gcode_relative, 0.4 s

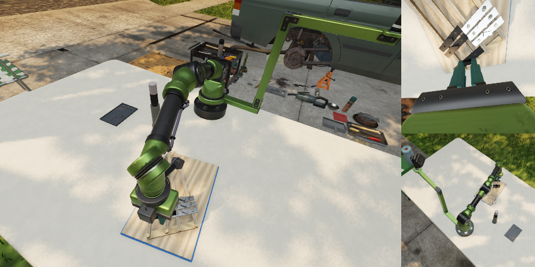R 588 126 74, 0 0 -100, -16 99 0, 17. Camera 721 274 562, -66 -29 -69, -47 88 8

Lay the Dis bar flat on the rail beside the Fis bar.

G91 G1 X8.7 Y-5.6 Z-18.2 A0.1 B0.3 C0.9 S0.0
